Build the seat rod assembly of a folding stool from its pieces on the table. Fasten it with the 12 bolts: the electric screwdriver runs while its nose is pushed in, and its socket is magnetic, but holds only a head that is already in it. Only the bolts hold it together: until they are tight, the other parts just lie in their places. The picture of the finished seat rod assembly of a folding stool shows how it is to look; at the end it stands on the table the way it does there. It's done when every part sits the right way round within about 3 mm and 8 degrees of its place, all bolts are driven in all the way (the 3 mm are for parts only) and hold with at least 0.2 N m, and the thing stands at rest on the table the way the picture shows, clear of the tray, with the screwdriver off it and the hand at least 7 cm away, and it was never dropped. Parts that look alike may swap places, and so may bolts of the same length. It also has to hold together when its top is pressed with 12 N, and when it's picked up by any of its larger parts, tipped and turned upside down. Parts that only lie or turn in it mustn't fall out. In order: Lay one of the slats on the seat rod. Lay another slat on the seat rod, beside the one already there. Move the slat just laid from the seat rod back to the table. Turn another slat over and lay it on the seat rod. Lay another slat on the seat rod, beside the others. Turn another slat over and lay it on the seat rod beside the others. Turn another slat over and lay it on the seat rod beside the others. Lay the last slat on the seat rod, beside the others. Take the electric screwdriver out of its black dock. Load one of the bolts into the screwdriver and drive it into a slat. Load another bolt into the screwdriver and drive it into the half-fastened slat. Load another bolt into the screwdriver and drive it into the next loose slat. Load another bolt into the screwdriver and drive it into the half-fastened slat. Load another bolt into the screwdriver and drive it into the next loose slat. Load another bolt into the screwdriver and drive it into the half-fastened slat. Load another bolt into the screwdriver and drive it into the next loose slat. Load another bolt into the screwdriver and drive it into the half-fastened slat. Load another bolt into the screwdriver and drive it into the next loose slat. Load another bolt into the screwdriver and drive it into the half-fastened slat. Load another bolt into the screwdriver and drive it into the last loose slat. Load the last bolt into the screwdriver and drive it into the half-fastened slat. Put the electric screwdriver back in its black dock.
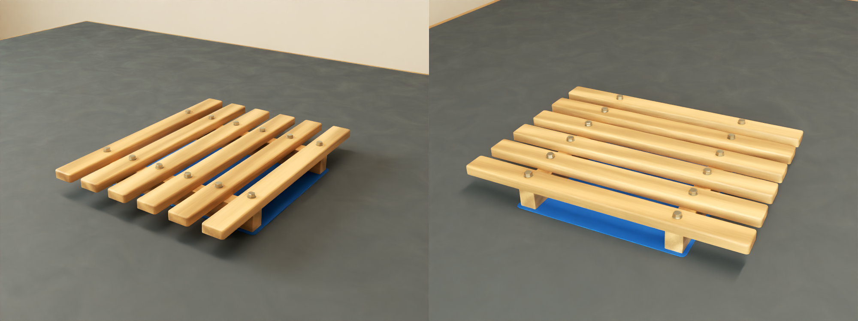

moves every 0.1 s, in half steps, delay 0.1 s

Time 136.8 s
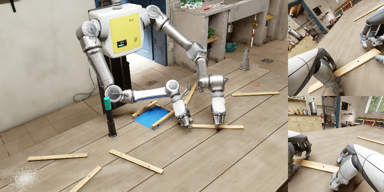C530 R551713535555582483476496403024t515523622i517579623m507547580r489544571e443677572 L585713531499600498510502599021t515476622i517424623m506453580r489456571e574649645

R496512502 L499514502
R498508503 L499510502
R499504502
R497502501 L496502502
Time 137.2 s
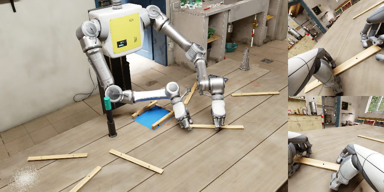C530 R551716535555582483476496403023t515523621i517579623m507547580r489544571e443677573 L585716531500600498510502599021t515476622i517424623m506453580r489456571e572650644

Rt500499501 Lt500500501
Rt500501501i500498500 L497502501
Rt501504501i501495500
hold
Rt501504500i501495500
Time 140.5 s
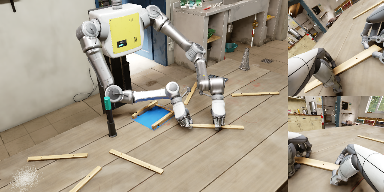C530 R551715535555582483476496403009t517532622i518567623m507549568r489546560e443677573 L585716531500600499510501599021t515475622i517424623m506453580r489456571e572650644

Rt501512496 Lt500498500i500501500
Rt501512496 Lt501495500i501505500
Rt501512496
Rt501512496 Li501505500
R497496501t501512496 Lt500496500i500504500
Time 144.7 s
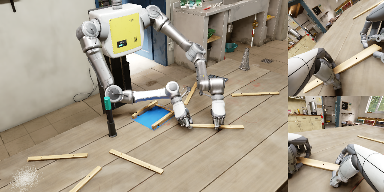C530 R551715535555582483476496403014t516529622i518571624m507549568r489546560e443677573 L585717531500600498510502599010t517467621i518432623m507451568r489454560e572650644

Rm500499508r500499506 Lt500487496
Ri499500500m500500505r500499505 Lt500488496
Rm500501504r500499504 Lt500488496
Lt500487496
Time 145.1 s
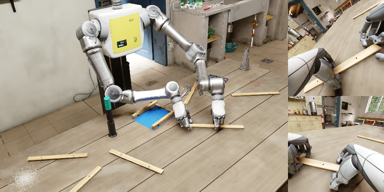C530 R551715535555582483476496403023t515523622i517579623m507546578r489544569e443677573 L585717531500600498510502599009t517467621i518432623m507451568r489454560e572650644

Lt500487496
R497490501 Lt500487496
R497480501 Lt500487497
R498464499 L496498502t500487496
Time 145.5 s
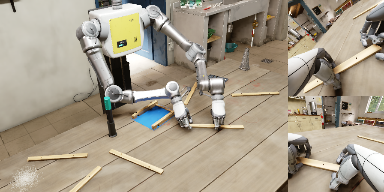C530 R551714535555582483476496403023t515523622i517578623m507547580r489544571e443677573 L585717531500600498510502599009t517467621i518432623m507451568r489454560e572650644

R498450499e507490485 L496496502t500488496
R498434499 L499488502t500487496
R497424501 L499478502t500487497
R498422503e515484484 L497468501t500488497
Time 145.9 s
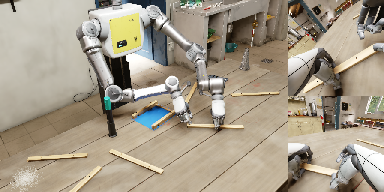C530 R550704535555582483476496403023t515523622i517578623m507547580r489544571e444676570 L585716531500600498510502599009t517467621i518432623m507451568r489454560e572650644

R498426503 L496464502t500488496
R497438501 L499462502t500487496
R491452499499498502500t500501500i500499500 L498462503t500487496
R466458486497488505500t500503500i500497500m500500499e476490468 L476460508500504500500t500488496
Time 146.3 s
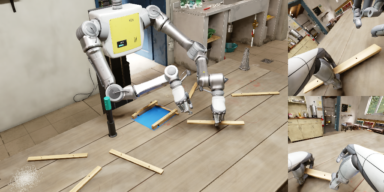C530 R550689535555582483477496403023t515523622i517578623m507547580r489544571e446673568 L585709531500600498510502599009t517467622i518432623m507451568r489454560e575648645

R440458471496478509500t500506499i501494499m500500497r500500497 L451460514500510500500t500488496
R419456462495470511500t500500501i500500501m500500501r500499500 L429474518500514500500t500488496
R414454459494466513500t500498500m500500501r500500501e416480434 L412488522500518500500t500488496
R414456456493466515500r500500502 L406496525499518502500t500488496
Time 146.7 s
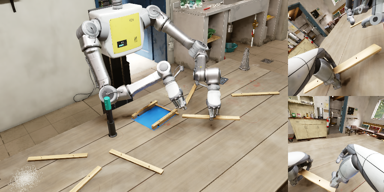C530 R539680530552585489491492401018t516527622i517574623m507547578r489544570e436672559 L576702533500600498516502599009t517467622i518432623m507451568r489454560e577648649

R416456458495468516500e410464437 L406498525501518503500t500488496e496512509
R416458458495468516500 L406498525502518501500t500488496
R414458456495466516500 L407498526500518500500t500488497
R413458458496466514500e401444451 L407498526499520502500t500488497
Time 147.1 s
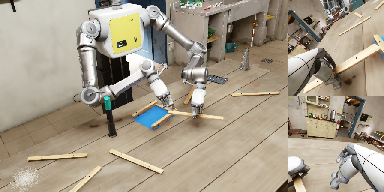C530 R523672522545589496514488402022t515524622i517577624m507547580r489544571e416664546 L558701537499600497527503596009t517467621i518432623m507451568r489454560e576651652

R412458460496466514500 L408496524499520502500t500488496
R414458459494466513500 L409498527501518503500t500487496
R417458459494468513500 L412496526501518503500t500487496
R417458459495468516500 L412496526500518500500t500488496
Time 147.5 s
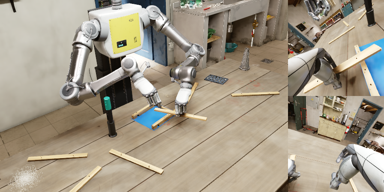C530 R502662512534594502543487411022t515524622i517577624m507547580r489544571e394652537 L535701543499600497542503591009t517467622i518432623m507451568r489454560e573655653

R417456459495468516500 L409494527500518500500t500488496
R418454461496468514500e413408487 L408496529499518502500t500488496
R418454464496466514500 L411498528499518502500t500488496
R417456463493466515500 L411498528499518502500t500488496
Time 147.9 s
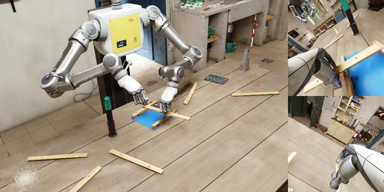C530 R484653503523597505565489425022t515524622i517577624m507547580r489544571e374634533 L515700548498600497554504584009t517467621i518432623m507451568r489454560e569659651

R416460460493468515500 L413496527499518502500t500488496
R419462462496470514500 L425506523500516500500t500488497
R423464467497472512500 L441518517500512500500t500488497
R441472477496478509500 L467524510t500488496
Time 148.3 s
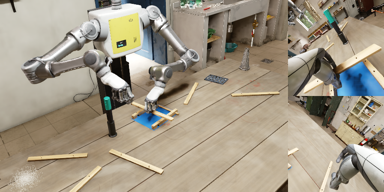C530 R465645494511599505582494443022t515524622i517577624m507547580r489544571e358614535 L497701553498600496564504576009t517467621i518432623m507451568r489454560e563663648

R462480485498486506500 L488524507501504503500t500488496
R482488495500492504500 L501516503t500488496
L503506502500500500500t500488496
Lt500488496
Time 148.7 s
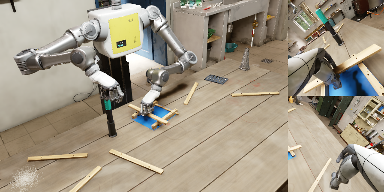C530 R456641490505600504589497454022t515524622i517577624m507547580r489544571e353605537 L492706554497600497567505574009t517467622i518432623m507451568r489454560e560665648

Lt500488496
Lt500488496
Lt500488497
R501498503 Lt500488497
Lt500488496
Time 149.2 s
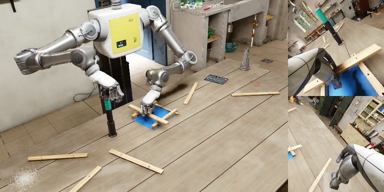C530 R456641490505600504589498454022t515524622i517577624m507547580r489544571e353605537 L492706554497600497567504574009t517467621i518432623m507451568r489454560e560665648

Lt500488496
Lt500488496
Lt500488496
Lt500488496
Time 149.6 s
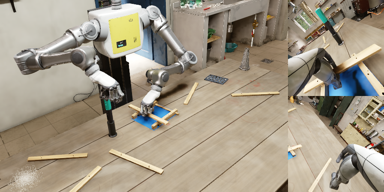C530 R456641490505600504589498454022t515524622i517577624m507547580r489544571e353605537 L492706554497600497567504574009t517467622i518432623m507451568r489454560e560665648

Lt500488496
Lt500488496
Lt500488497
Lt500488497
Lt500488496
Lt500488496
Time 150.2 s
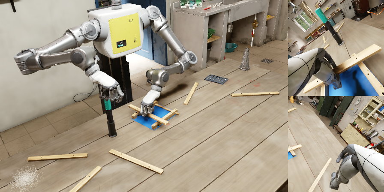C530 R456641490505600504589498454022t515524622i517577624m507547580r489544571e353605537 L492706554497600497567504574009t517467622i518432623m507451568r489454560e560665648

Lt500488496
Lt500488496
Lt500488496
Lt500488496
Lt500488496
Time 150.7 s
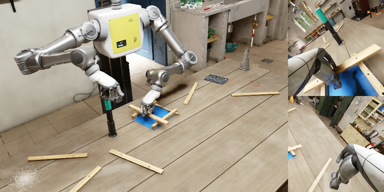C530 R456641490505600504589498454022t515524622i517577624m507547580r489544571e353605537 L492706554497600497567504574009t517467621i518432623m507451568r489454560e560665648

Lt500488496
Lt499488497
Lt499488497
Lt499488496
Lt500488496
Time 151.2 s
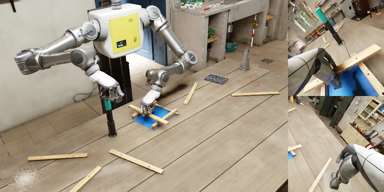C530 R456641490505600504589498454022t515524622i517577624m507547580r489544571e353605537 L492706554497600497567504574009t517467622i518432623m507451568r489454560e560665648

Lt500488496
Lt499488496
Lt499488496
Lt499488496
Lt499488496
Lt499488496
Lt499488496
Lt499488496
Lt499488496
Lt499488496
Lt499488497
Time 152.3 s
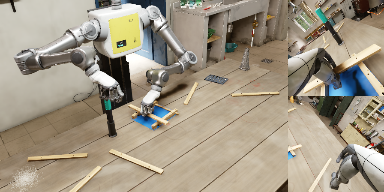C530 R456641490505600504589498454022t515524622i517577624m507547580r489544571e353605537 L492706554497600497567504574009t517467621i518432623m507451568r489454560e560665648

Lt499488497
Lt499488496
Lt499488496
Lt499488496
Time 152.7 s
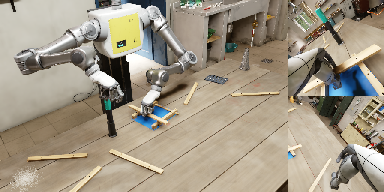C530 R456641490505600504589498454022t515524622i517577624m507547580r489544571e353605537 L492706554497600497567504574009t517467622i518432623m507451568r489454560e560665648

Lt499488496
Lt499488496
Lt499488496
Lt499488496
Lt499488496
Lt499488496
Lt499488496
Lt499488496
Lt499488496
Lt499488496
Lt499488496
Lt499488496
Lt499488496
Lt499488496
Lt499488497
Lt499488497
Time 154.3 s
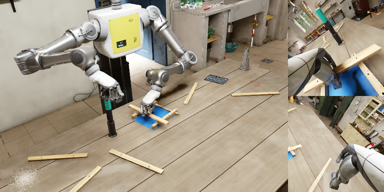C530 R456641490505600504589498454022t515524622i517577624m507547580r489544571e353605537 L492706554497600497567504574009t517467621i518432623m507451568r489454560e560665648

Lt499488496
Lt499488496
Lt499488496
Lt499488496
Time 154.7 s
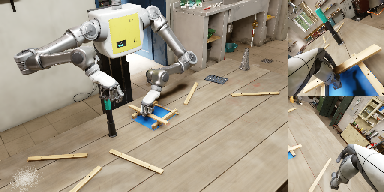C530 R456641490505600504589498454022t515524622i517577624m507547580r489544571e353605537 L492706554497600497567504574009t517467622i518432623m507451568r489454560e560665648

Lt499488496
Lt499488496
Lt499488496
Lt499488496
Lt499488496
Lt499488496
Lt499488496
Lt499488496
Lt499488496
Lt499488496
Lt499488496
Lt499488496
Lt499488496
Lt499488497
Lt499488497
Lt499488496
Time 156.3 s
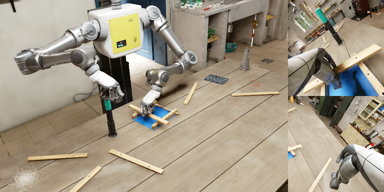C530 R456641490505600504589498454022t515524622i517577624m507547580r489544571e353605537 L492706554497600497567504574009t517467621i518432623m507451568r489454560e560665648

Lt499488496
Lt499488496
L501504503t499488496
L501512503499500502500t499488496
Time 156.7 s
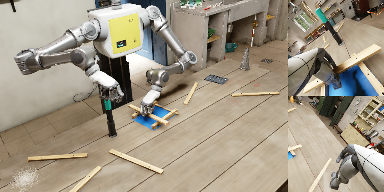C530 R456641490505600504589498454022t515524622i517577624m507547580r489544571e353605537 L492706554497600497567504574009t517467621i518432623m507451568r489454560e560665648

L501514503t499488496
L501512503t499488496
L501508503t499488496
L501504503t499488496
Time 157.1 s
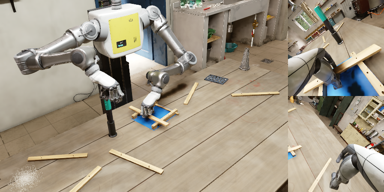C530 R456641490505600504589498454022t515524622i517577624m507547580r489544571e353605537 L492709554496600497567505574009t517467621i518432623m507451568r489454560e560666649

L501502503t499488496
Lt499488496
L501500503t499488497
Lt499488497
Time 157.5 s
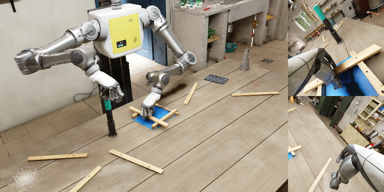C530 R456641490505600504589498454022t515524622i517577624m507547580r489544571e353605537 L492710554496600497567505574009t517467621i518432623m507451568r489454560e559666650

L501500503t499488497
Lt499488496
Lt499488496
Lt499488496
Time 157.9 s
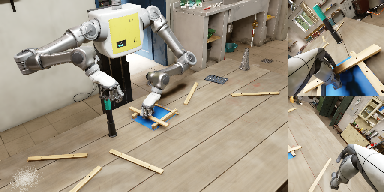C530 R456641490505600504589498454022t515524622i517577624m507547580r489544571e353605537 L492710554496600496567505574009t517467622i518432623m507451568r489454560e559666650

Lt499488496
Lt499488497
Lt499488497
Lt499488497
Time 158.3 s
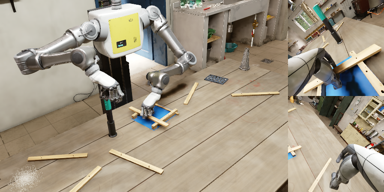C530 R456641490505600504589498454022t515524622i517577624m507547580r489544571e353605537 L492710554496600496567505574009t517467621i518432623m507451568r489454560e559666650

Lt499488496
Lt499488496
Lt499488496
Lt499488496
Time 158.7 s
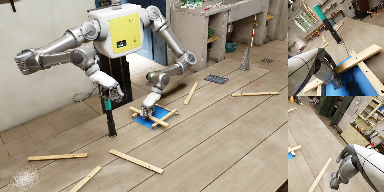C530 R456641490505600504589498454022t515524622i517577624m507547580r489544571e353605537 L493710554496600496567505574009t517467621i518432623m507451568r489454560e559666650

Lt498488497
Lt498488497
Lt498488497
Lt498488496
Lt498488496
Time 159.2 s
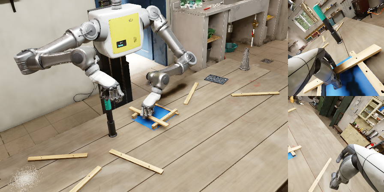C530 R456641490505600504589498454022t515524622i517577624m507547580r489544571e353605537 L493710554496600496567505574009t517467622i518432623m507451568r489454560e559666650

Lt498488496
Lt498488496
Lt498488497
Lt498488497
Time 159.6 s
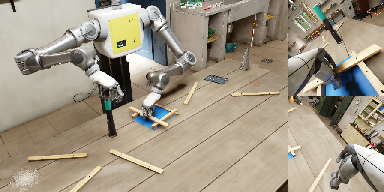C530 R456641490505600504589498454022t515524622i517577624m507547580r489544571e353605537 L493710554496600496567505574009t517467621i518432623m507451568r489454560e559666650

Lt498488497
Lt498488496
Lt498488496
Lt498488496
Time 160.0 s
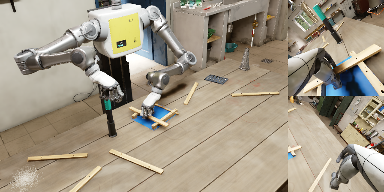C530 R456641490505600504589498454022t515524622i517577624m507547580r489544571e353605537 L493710554496600496567505574009t517467622i518432623m507451568r489454560e559666650

Lt498488496
Lt498488497
Lt498488497
Lt498488497
Lt498488496
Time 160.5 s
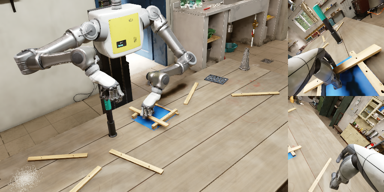C530 R456641490505600504589498454022t515524622i517577624m507547580r489544571e353605537 L492710554496600496567505574009t517467622i518432623m507451568r489454560e559666650

Lt498488496
Lt498488496
Lt498488496
Lt498488496
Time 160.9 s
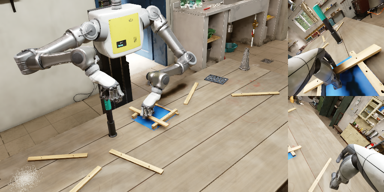C530 R456641490505600504589498454022t515524622i517577624m507547580r489544571e353605537 L493710554496600496567505574009t517467621i518432623m507451568r489454560e559666650

Lt498488497
Lt498488497
Lt498488497
Lt498488496
Lt498488496
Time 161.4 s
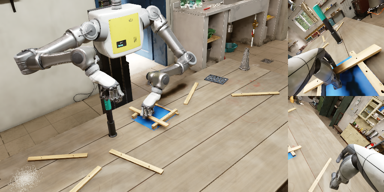C530 R456641490505600504589498454022t515524622i517577624m507547580r489544571e353605537 L493710554496600496567505574009t517467622i518432623m507451568r489454560e559666650

Lt498488496
Lt498488496
Lt498488496
Lt498488497
Lt498488497
Lt498488497
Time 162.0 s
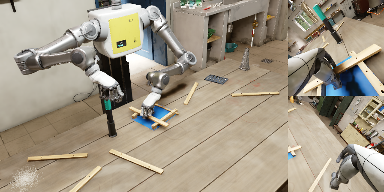C530 R456641490505600504589498454022t515524622i517577624m507547580r489544571e353605537 L493710554496600496567505574009t517467621i518432623m507451568r489454560e559666650

Lt498488496
Lt498488496
Lt498488496
Lt498488496
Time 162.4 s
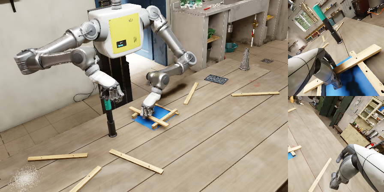C530 R456641490505600504589498454022t515524622i517577624m507547580r489544571e353605537 L493710554496600496567505574009t517467621i518432623m507451568r489454560e559666650

Lt498488496
Lt498488497i503513494
Lt498488497
Lt498488497
Lt498488496
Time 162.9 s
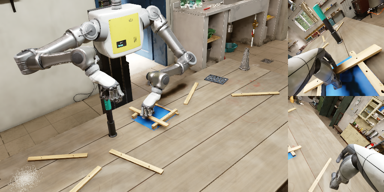C530 R456641490505600504589498454022t515524622i517577624m507547580r489544571e353605537 L493710554496600496567505574009t517467622i519432623m507451568r489454560e559666650

Lt498488496
Lt498488496
Lt498488496
Lt498488497
Lt498488497
Lt498488497
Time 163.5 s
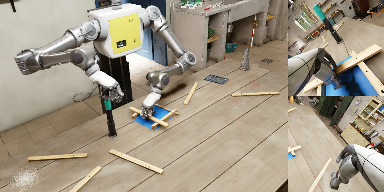C530 R456641490505600504589498454022t515524622i517577624m507547580r489544571e353605537 L493710554496600496567505574009t517467621i519432623m507451568r489454560e559666650

Lt498488496
Lt498488496
Lt499488496
Lt499488497
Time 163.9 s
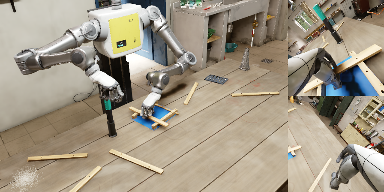C530 R456641490505600504589498454022t515524622i517577624m507547580r489544571e353605537 L493710554496600497567505574009t517467621i519432623m507451568r489454560e559666650

Lt499488497
Lt499488497
Lt499488496
Lt499488496
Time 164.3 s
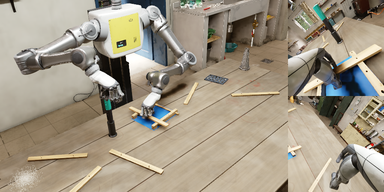C530 R456641490505600504589498454022t515524622i517577624m507547580r489544571e353605537 L493710554496600496567505574009t517467622i519432623m507451568r489454560e559666650

Lt499488496
Lt499488497
Lt499488497
Lt499488497
